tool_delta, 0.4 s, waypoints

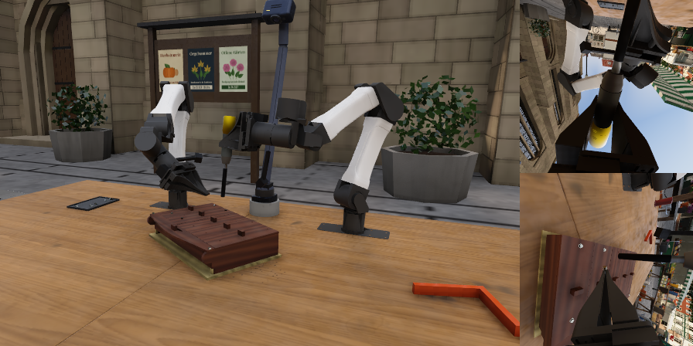R -153 254 1019, 70 62 -35, 58 -78 -22, 2. L -91 119 1013, -88 -7 47, -46 -8 -88, 29. Camera 368, 0 19 98, 100 -1 0

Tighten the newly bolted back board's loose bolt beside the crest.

R454482482502477517498 L500548527499501499495
